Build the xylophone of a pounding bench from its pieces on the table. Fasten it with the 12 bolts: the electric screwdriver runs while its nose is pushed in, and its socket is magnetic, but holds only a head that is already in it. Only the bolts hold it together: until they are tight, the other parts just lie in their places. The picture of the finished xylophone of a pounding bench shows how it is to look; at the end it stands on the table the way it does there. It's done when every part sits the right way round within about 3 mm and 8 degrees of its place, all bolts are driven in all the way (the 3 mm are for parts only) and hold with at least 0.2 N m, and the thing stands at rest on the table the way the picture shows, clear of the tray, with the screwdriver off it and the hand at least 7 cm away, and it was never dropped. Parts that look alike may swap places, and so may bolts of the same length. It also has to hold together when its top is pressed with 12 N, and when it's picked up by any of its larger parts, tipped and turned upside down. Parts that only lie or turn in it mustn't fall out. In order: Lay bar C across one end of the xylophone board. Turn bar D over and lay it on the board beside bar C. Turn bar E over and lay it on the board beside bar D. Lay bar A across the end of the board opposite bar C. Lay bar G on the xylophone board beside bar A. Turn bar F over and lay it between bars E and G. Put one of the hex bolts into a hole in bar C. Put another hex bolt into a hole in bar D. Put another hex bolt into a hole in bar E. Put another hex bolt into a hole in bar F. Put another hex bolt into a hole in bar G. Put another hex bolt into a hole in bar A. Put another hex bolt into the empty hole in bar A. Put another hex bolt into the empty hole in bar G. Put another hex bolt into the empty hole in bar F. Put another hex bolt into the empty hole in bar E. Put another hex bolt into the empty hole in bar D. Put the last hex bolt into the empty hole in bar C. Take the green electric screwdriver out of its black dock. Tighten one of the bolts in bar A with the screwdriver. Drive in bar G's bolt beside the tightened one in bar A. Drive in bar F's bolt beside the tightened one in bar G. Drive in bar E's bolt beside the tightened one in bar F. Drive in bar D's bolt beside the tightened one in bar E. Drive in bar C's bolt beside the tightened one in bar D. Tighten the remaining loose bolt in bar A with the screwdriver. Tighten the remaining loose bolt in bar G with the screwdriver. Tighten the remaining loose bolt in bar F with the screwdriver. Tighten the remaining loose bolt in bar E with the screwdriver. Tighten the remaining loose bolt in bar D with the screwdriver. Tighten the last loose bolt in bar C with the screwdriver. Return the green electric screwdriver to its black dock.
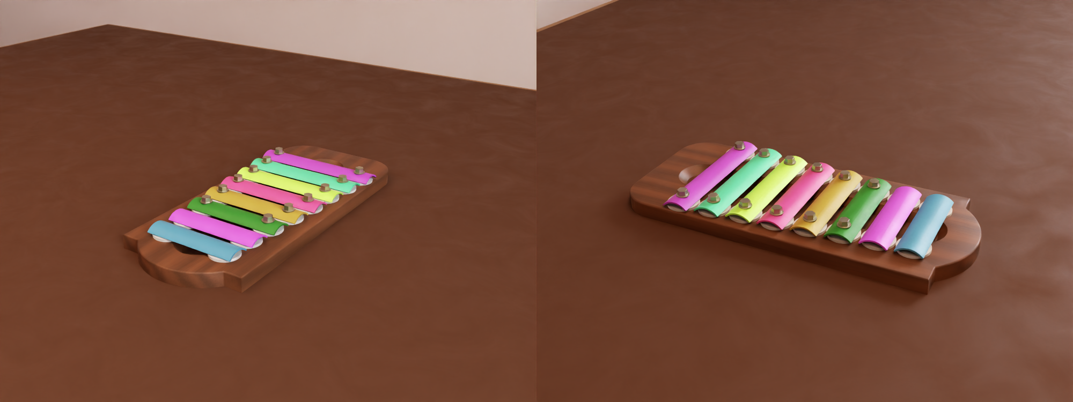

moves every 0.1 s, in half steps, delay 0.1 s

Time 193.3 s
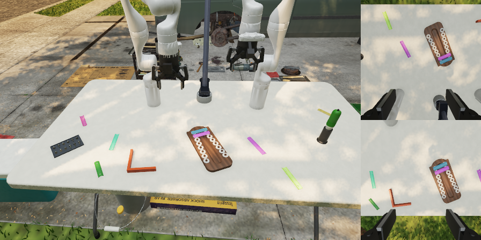C538 R489608448500600500600500491085e449519515 L567598464500600500400500509085e617515524

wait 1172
L500502500500498500500
L502508499500490500500
L505516496500480500491
L510526493500466500500
L513536489500454500483
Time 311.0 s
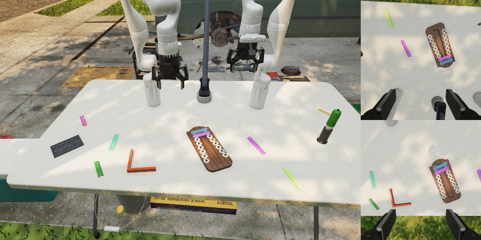C538 R489608448500600500600500491085e449519515 L567600464500600500400500501085e617515524

L514544488500444500500
L514546488500440500494e491500500
L516548488500438500500
L516550488498434501495e487500500
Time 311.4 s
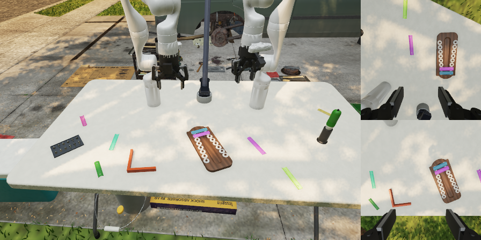C538 R489608448500600500600500491085e449519515 L570608461500600501407500465061e616515523

L518552487498434501500
L516546488498436501495e484500499
L516546488500436500500
L515548490500436500500
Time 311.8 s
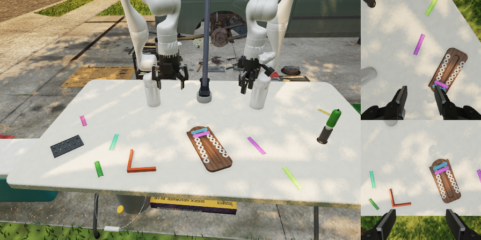C538 R489608448500600500600500491085e449519515 L573618459500600500429500429051e613515522

L517548489500438500500
L514546488498438501496
L516548488498438501500
L516548488498438501500
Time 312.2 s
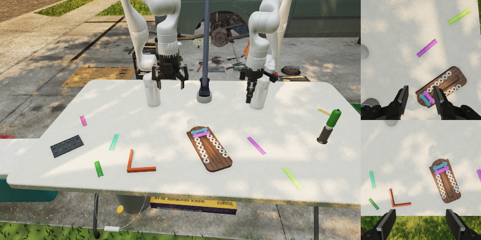C538 R489608448500600500600500491085e449519515 L576629456500600501474501404047e610516518

L518548487498436501500e478504482
L516548488500436500500
L516550488500436500500
L516550488498436501503
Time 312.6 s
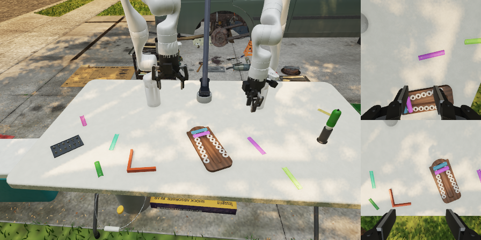C538 R489608448500600500600500491085e449519515 L580639453500600500520501402046e606517514

L516548488498434501500
L516548488499436498500
L516548488499436498495
L516548488500436500495
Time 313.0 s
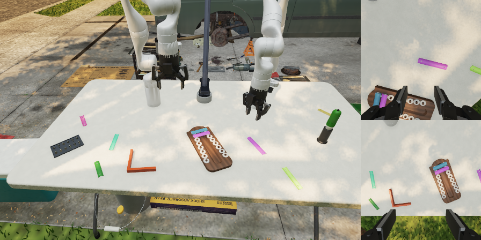C538 R489608448500600500600500491085e449519515 L583648451500600500558500419049e600519508

L515546486498436501500
L517548485498436501500
L516550488498436501500e463520465
L518550487500436500500
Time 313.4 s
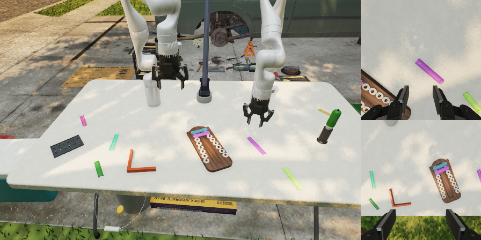C538 R489608448500600500600500491085e449519515 L586659448500600500589500454044e594522500

L515550490500436500500
L514548488499436498500
L514544488499442498500
L513540489498448501500
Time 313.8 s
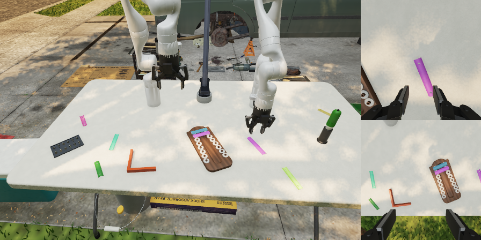C538 R489608448500600500600500491085e449519515 L590671445500600500600500506044e586527492

L511530490498460501500
L506520495500474500500
L503508496500488500500
hold
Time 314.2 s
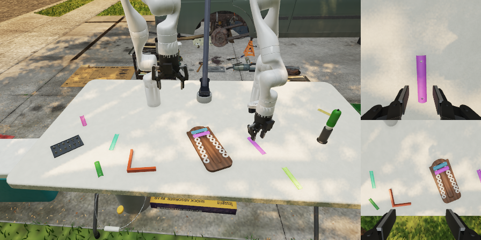C538 R489608448500600500600500491085e449519515 L592677443500600500594500535044e583532485

hold
hold
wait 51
L500504500500500500479
L500514500
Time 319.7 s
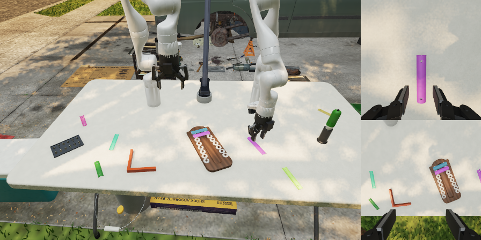C538 R489608448500600500600500491085e449519515 L592678443500600500593500537044e582532485

L501528502
L501540502
L502544504
L501536502
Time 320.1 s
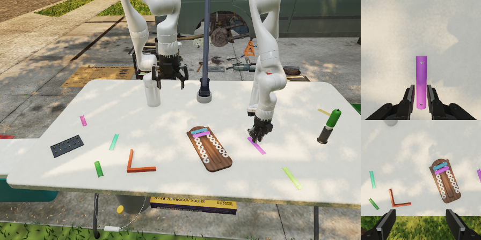C538 R489608448500600500600500491085e449519515 L592683443500600500593499537023e582535481

L500524500
hold
hold
L500502500
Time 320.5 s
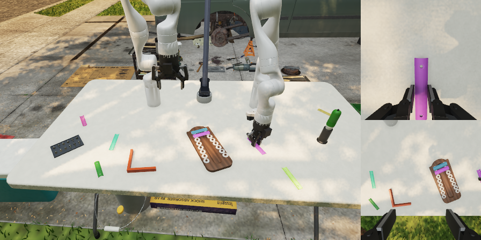C538 R489608448500600500600500491085e449519515 L592688444500600500593500537024e582537476

hold
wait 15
R500500500500502500500 L500502500500498500500
R502504499500508500500 L497500490500494500500
R505508496500518500491 L491500478500490500500
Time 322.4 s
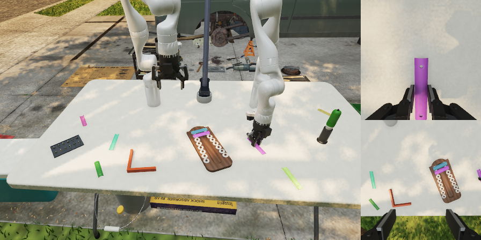C538 R489608448500600500600500491085e449519515 L592688444500600500593500537024e582537476

R509516491500532500500 L484500459500482500500
R513520489500546500483 L478500446500474500500
R516526488500556500500e527502491 L474500433500466500500
R519528484498562501492e543502497 L470502426500462500500
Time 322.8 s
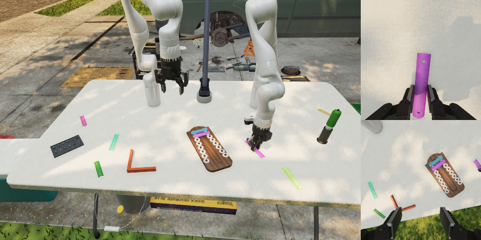C538 R492611446500600500593500464068e451520513 L589688435500600500586500551024e578540474

R518530482498564501500e550502498 L469502424500462500500
R517530485500564500492e550504498 L468502422497462499500
R517530485500566500500e553504499 L468502422497462499500
R519530484498566501495e555506498 L468502422500462500500
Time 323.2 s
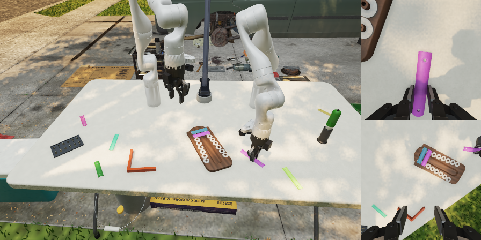C538 R495618443500600501567500426052e460521512 L583688419501600500568500573024e569549470

R521528483498564501500e557508499 L468502422500462500500
R519530484498564501494e559512498 L467502423500464500500
R518530482498566501500e564514498 L460502428498470501500
R517528485498564501496e568518498 L457502434498478501500
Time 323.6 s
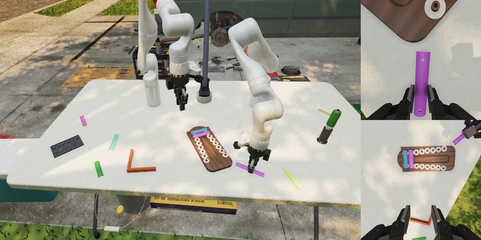C538 R499624439499600500525500403039e473523511 L576688403501600501547499588024e563559465

R516528483500562500500e571520499 L453502445498488501500
R517528485500560500497e565522497 L454502456
R515528486498560501500e559524493 L462502468
R517528485498558501500 L472502478500500500504
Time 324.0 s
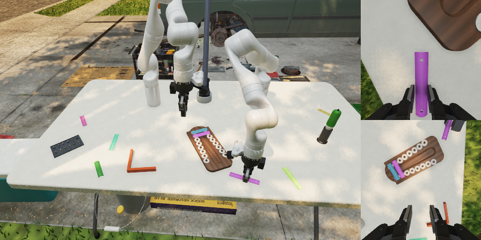C538 R503630436499600501479501402033e487527510 L566688393501600500540500592024e559568460

R515528486500558500500e547526488 L486494489
R517528485500558500500 L496482495
R517528485500560500500e548530490 L512472492499500503500
R516526483500560500503 L536474482
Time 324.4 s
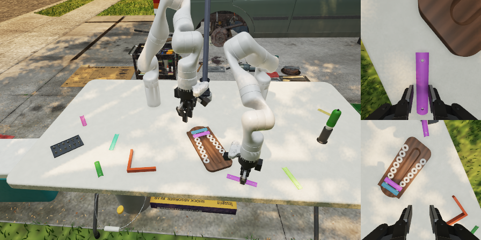C538 R507636433499600501440500420033e497532507 L564686390501600500540499592028e558570459

R515528486500558500500e546532489 L561484474502500504500
R518528487500558500500 L569492473
R518530487500558500494e546538489 L565494473503500505500
R517526485500560500500e548540490 L549498478
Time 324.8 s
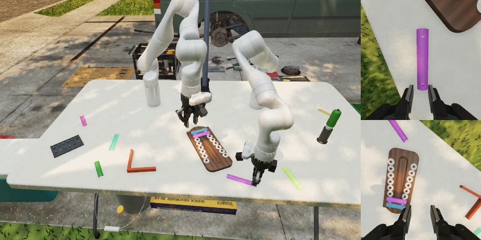C538 R510642430500600502412501453036e506539504 L576683385498600501540500592028e566568455

R517526485500560500500 L537500484501500502500
R517526485500558500500e543542488 L516502492
R515528486500556500500
R515528486500556500500e539544488
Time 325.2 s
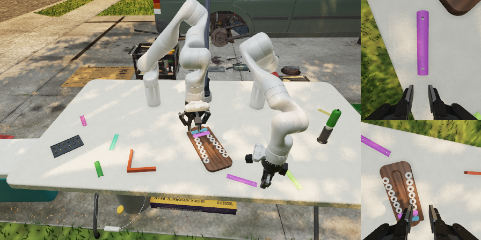C538 R513646427500600502401500490030e516548502 L582682382497600502540500592028e572569451

R517526485500556500500
R517528485500556500500
R515526486500556500503e524536486
R514526487502556499503
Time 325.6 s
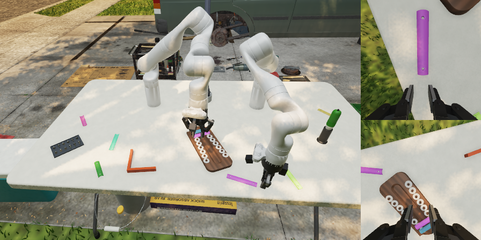C538 R517653424501600502406500535030e523556499 L582683382497600502540500592028e572569451

R516524488500556500503e528544489
R513524485500556500496
R516526488499554498500
R514524484499554498500e517534489
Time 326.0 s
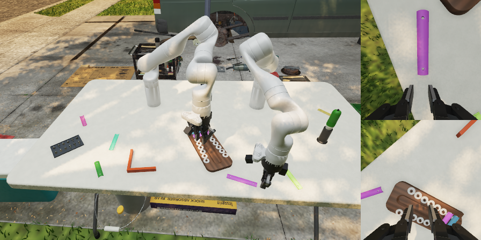C538 R520658421502600502428500570028e528564497 L582683382497600502540500592028e572569451

R515524486500554500500
R516526488500552500500
R514524488500552500500
R514524487499552498500
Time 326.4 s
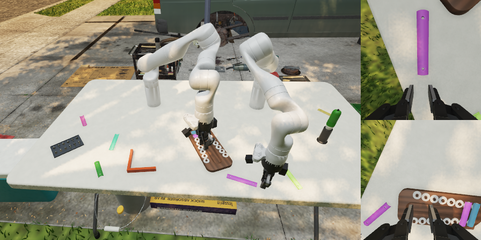C538 R523663418503600501461500592028e531571495 L582683382497600502540500592028e572569451

R514524487499552498500e513532491
R514524487499552498500
R516524488500552500500
R515524486500552500500
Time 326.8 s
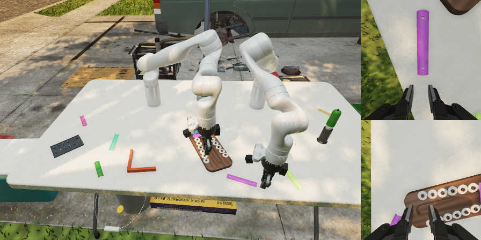C538 R526668415504600500498500600029e534577493 L582683382497600502540500592028e572569451

R520526481500550500500
R525530474499544498500
R533534468499536498500e503544474
R539534461500524500500
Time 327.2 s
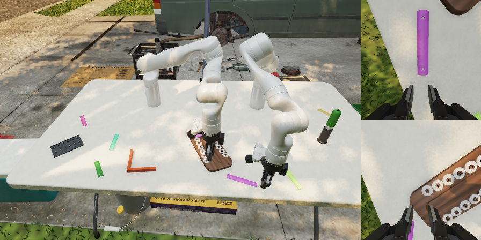C538 R531674411504600499532500595028e535584490 L582683382497600502540500592028e572569451

R546530457500512500500
R546528457
R541524460
R534520470
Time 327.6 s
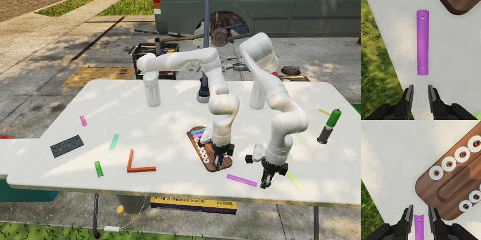C538 R539680403503600499540500591028e533593483 L582683382497600502540500592028e572569451

R525514479
hold
R502502495
hold
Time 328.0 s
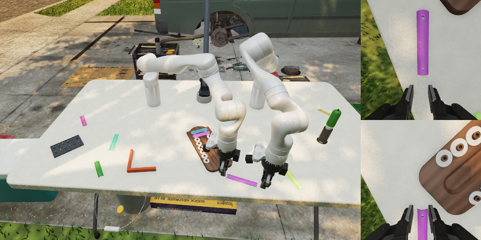C538 R544683398503600499540500592028e530598477 L582683382497600502540500592028e572569451

hold
hold
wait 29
R501502502500500500480 L499502503500500500481
R498508505 L498508505
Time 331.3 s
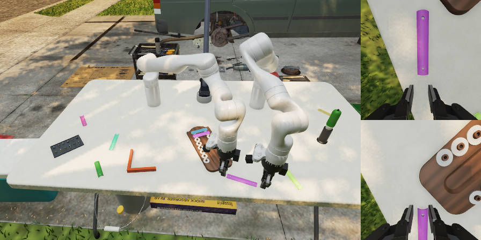C538 R544683398504600499540500592028e530597477 L582683382497600502540500592028e572569451

R499516507 L495514509e488506503
R498522505 L495522509
R499522503 L498524505
R498520501 L500522500
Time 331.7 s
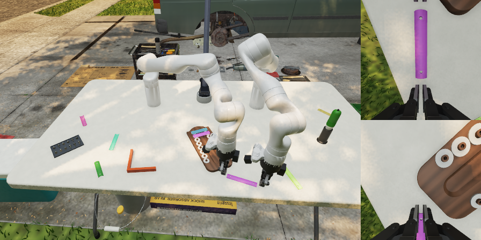C538 R544686399504600499540500592007e531598478 L581685384497600502540499592007e570570451

R498516501 L499514498
L500508500
L501506502
hold
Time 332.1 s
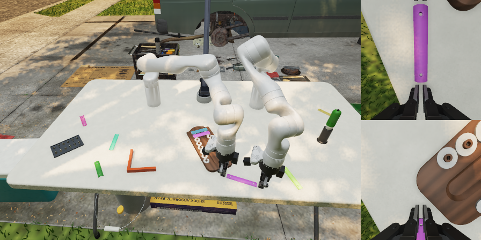C538 R544688400504600499540500592007e532599479 L581688384497600502540500592007e570571450

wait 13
R502502499 L499502503
R504500500e502508499 L496500502
R508498498 L495500503
R508498498 L493500504
R507498496 L491500504
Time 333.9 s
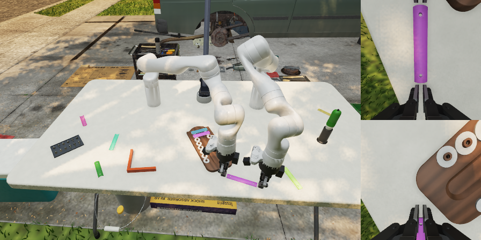C538 R545688400503600499540500592007e532601478 L581688384497600502540500592007e570571451

R505500496 L490500503
L495500503
R505498497 L493498504
R505494497 L493492504
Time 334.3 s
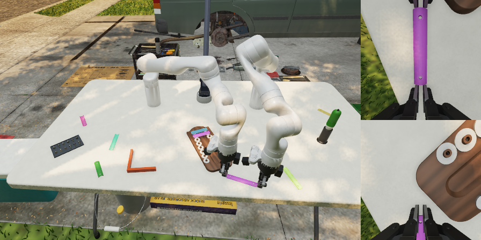C538 R545688399503600499540500592007e531601478 L580688384497600502539500592007e569571451

R505486497 L493486504
R508480498 L494482501
R508478498 L494482501
R506486499
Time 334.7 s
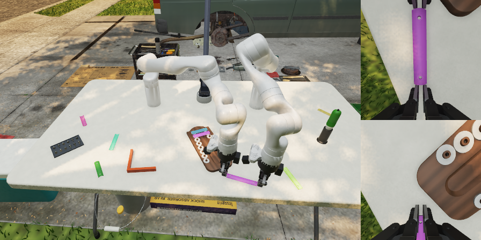C538 R545686399503600499540500592007e531600477 L580686385498600501539500592007e569570452

hold
hold
hold
hold
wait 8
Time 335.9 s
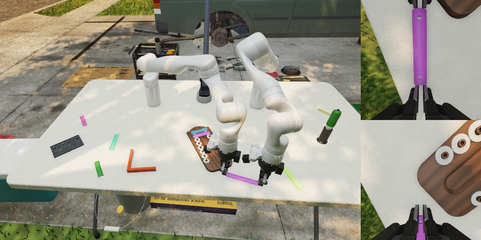C538 R545685399503600499540500592007e531599477 L580685384498600501539500592007e569569452

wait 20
L495498503
R505488502 L493490504
R504480503499498498500 L490482507501500502500
R497470508499494498500 L485472514501496502500
R490468512499490498500 L481470525501492502500
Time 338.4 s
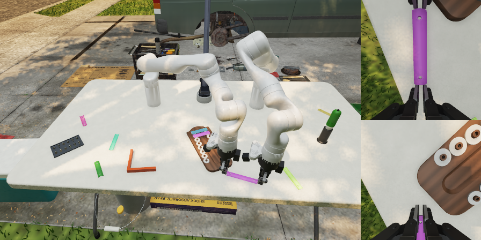C538 R545683399503600499539500592007e531598478 L580682385497600502539500592007e569568453

R481476516499484498500 L476478537501484502500
R475488517499476498500 L473492549501478502500
R471496519499472498500e510486520 L470500557500472500500
R472498520499470498500 L468498558500470500500
